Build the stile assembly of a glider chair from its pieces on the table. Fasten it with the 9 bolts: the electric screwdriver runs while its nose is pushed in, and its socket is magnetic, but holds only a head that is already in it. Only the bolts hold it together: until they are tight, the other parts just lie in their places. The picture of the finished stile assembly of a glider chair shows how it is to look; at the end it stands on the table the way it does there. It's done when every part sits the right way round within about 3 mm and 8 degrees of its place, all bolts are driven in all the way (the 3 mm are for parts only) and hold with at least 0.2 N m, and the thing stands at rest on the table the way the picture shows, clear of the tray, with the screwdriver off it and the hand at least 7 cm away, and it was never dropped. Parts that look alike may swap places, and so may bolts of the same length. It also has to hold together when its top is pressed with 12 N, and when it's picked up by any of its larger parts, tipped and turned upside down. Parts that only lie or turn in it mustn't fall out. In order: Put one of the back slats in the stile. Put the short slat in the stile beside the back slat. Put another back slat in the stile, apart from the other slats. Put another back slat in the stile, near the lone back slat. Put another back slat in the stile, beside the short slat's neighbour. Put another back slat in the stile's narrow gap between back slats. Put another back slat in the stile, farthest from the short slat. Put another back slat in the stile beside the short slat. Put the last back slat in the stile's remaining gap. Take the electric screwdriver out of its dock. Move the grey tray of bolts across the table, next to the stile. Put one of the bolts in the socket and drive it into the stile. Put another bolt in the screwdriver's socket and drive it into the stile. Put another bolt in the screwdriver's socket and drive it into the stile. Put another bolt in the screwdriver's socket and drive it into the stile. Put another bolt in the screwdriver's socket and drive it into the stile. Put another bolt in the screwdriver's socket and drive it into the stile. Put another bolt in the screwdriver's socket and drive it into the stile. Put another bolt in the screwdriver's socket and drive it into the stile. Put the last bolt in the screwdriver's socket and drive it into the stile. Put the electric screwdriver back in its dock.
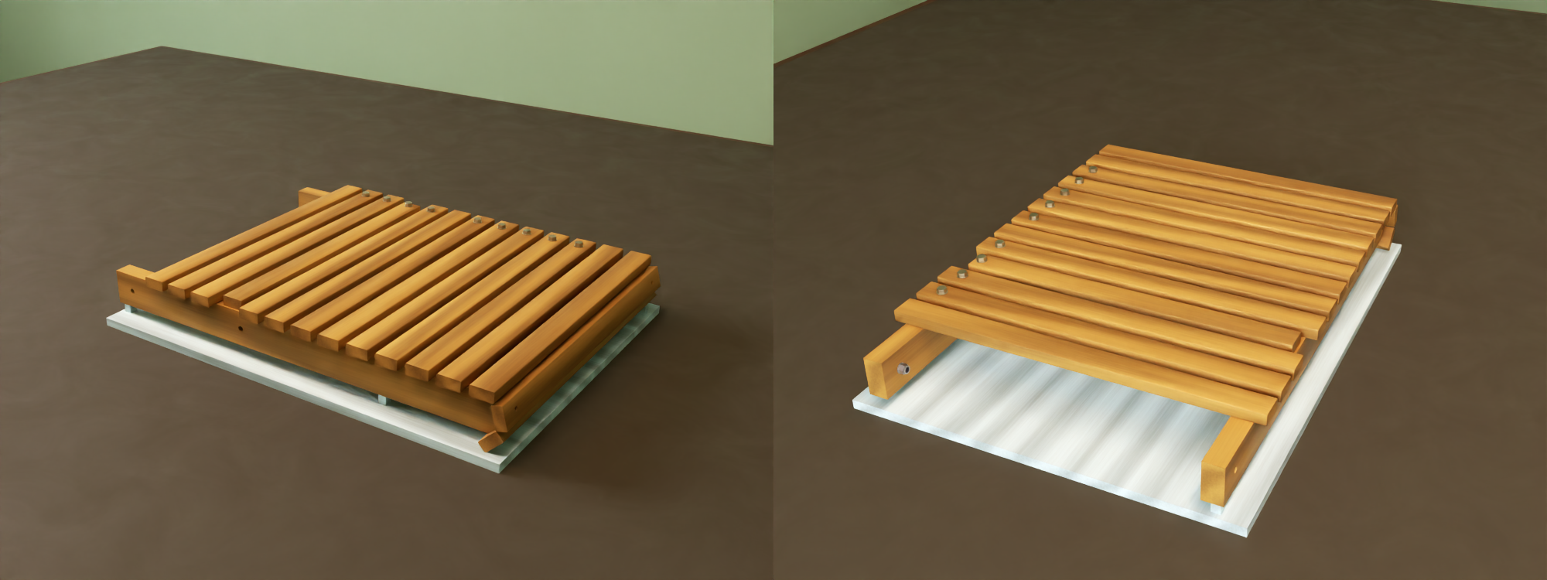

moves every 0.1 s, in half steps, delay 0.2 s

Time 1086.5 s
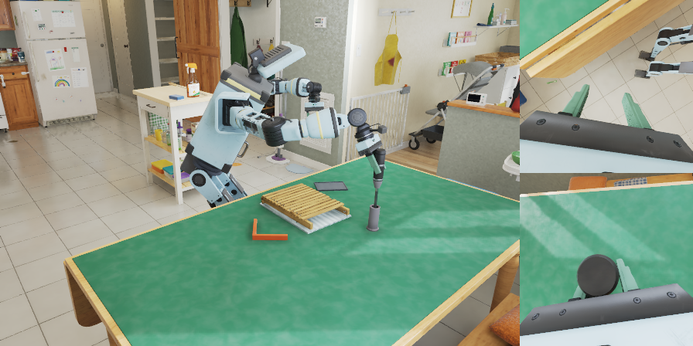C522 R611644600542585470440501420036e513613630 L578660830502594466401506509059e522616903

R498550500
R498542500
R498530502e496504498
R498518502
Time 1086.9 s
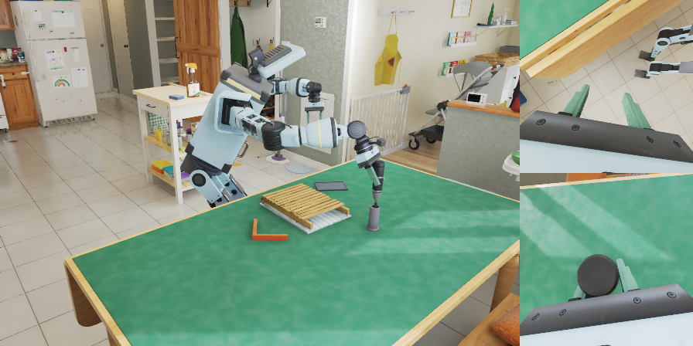C522 R611655600542585469440501420036e512617630 L578660830502594466401506509059e522616903

R498506500
R498502500
hold
hold
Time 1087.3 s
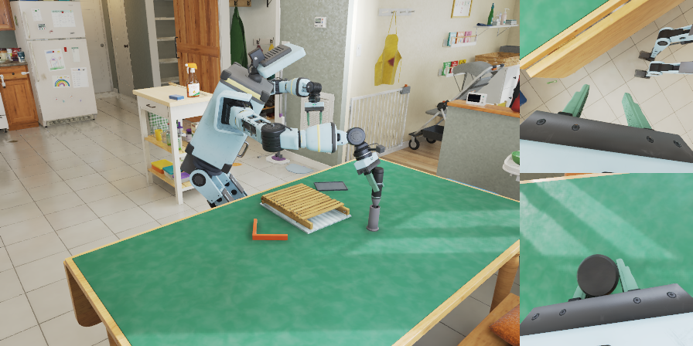C522 R611659600542585470440501420036e512617630 L578660830502594466401506509059e522616903

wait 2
R500498502
R500500502
R500502502
R500502502
R500502502
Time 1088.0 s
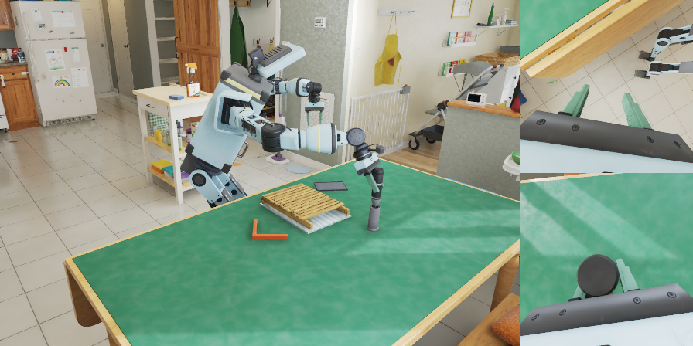C522 R611660600542585469440501420036e512617630 L578660830502594466401506509059e522616903

R498502502
R498502500
R498502500
R500504500
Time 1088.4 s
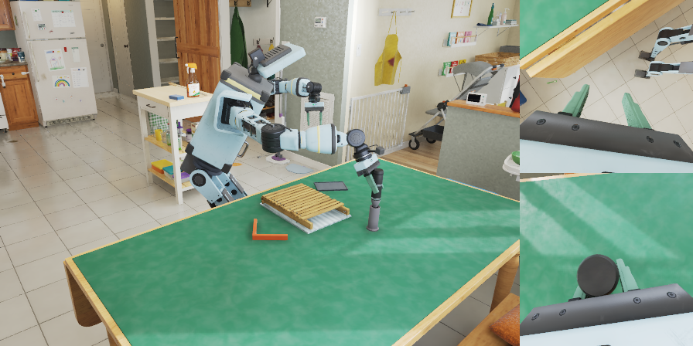C522 R611661600542585469440501420036e512617629 L578660830502594466401506509059e522616903

R500504502
R500502500
R500502500
R500502500
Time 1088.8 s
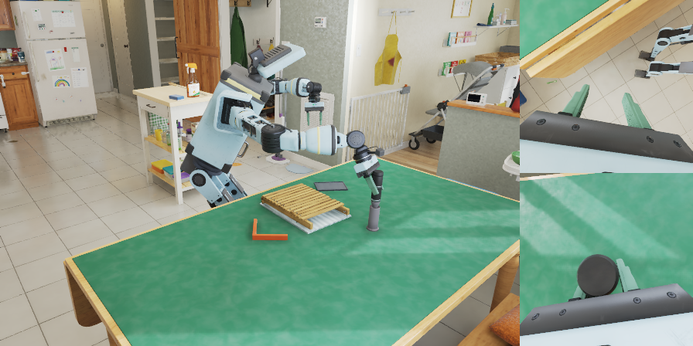C522 R611662600542585469440501420036e512618630 L578660830502594466401506509059e522616903

R500502502
R498502500
R498504500
R500504500
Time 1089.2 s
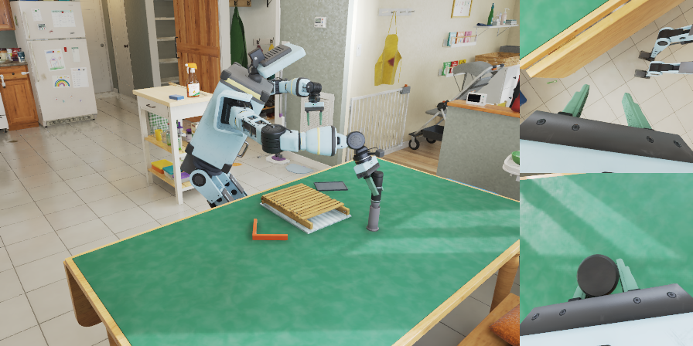C522 R611663600542585470440501420036e512618630 L578660830502594466401506509059e522616903

R500506500
hold
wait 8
R500508500500500502514
R500508500500500502511
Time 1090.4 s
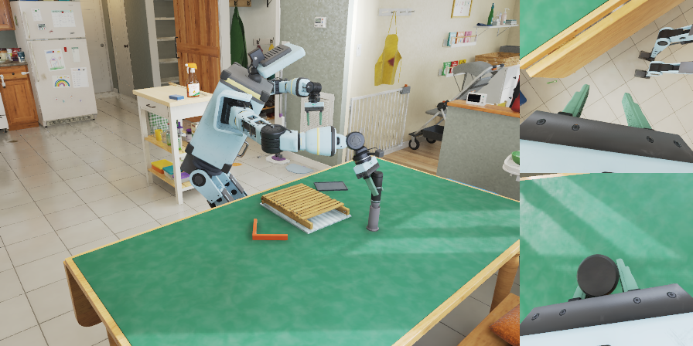C522 R611663600543585469440501420036e512618630 L578660830502594466401506509059e522616903

hold
hold
R500506500500500500517
R496506504
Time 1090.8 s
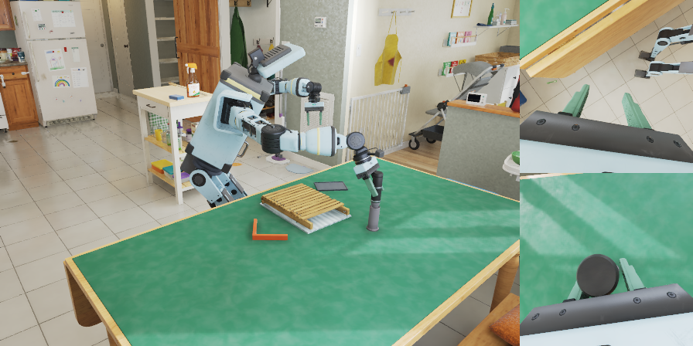C522 R611663600542585469440501420047e512618630 L578660830502594466401506509059e522616903

R489504507500500500516
R479500515
R470496522
R462486527
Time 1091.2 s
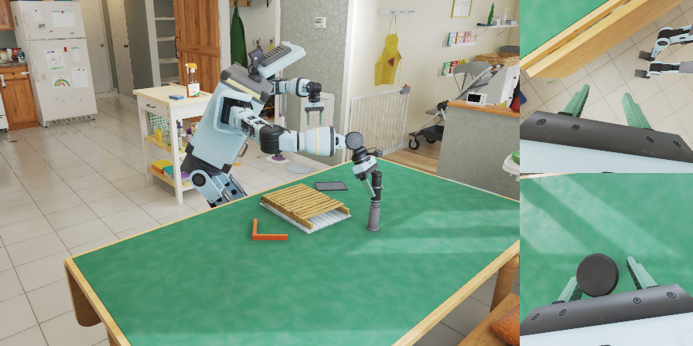C522 R608664602543585469440501420070e509618628 L578660830502594466401506509059e522616903

R455476535
R447464540
R443458544
R445458542
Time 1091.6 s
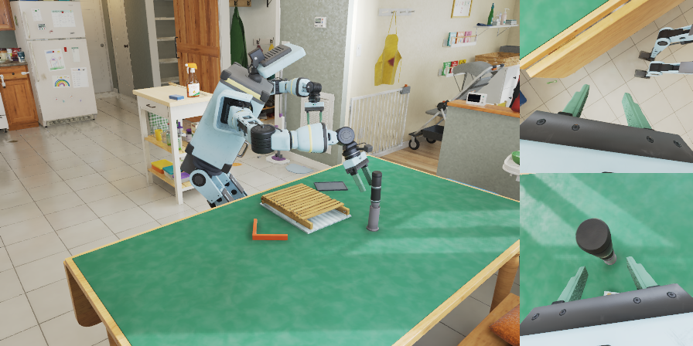C522 R599659609543585469440501420070e499616624 L578660830502594466401506509059e522616903

R451462539
R464470527
R477480516
R489490509
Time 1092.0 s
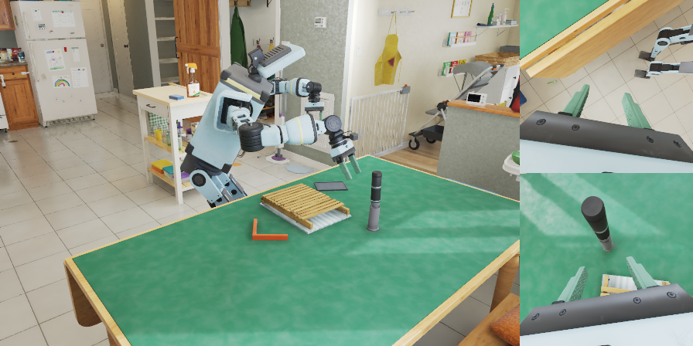C522 R589651616543585469440501420070e491614621 L578660830502594466401506509059e522616903

R498498504
hold
hold
hold
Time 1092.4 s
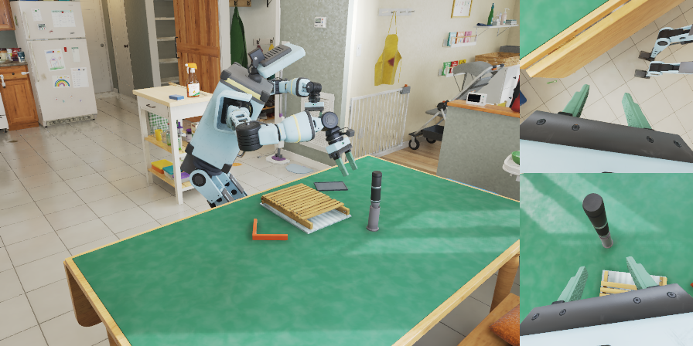C522 R587649618543585469440501420070e489613621 L578660830502594466401506509059e522616903

hold
hold
hold
hold
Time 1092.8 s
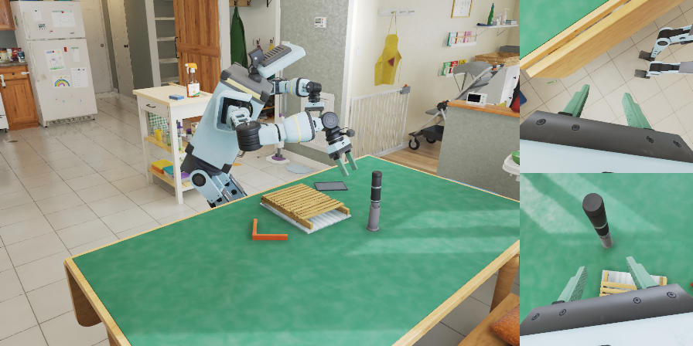C522 R587649618542585469440501420070e489613621 L578660830502594466401506509059e522616903

hold
hold
hold
hold
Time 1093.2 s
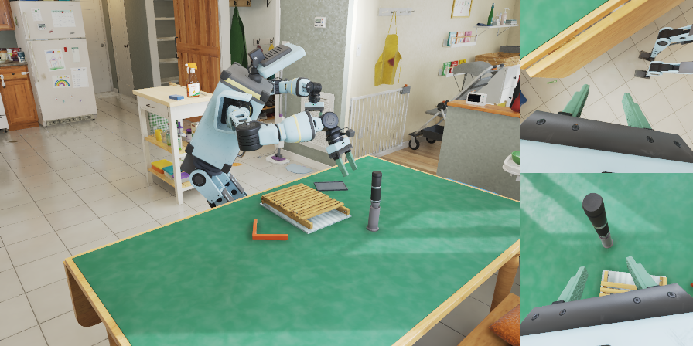C522 R587649618542585469440501420070e489613621 L578660830502594466401506509059e522616903

done
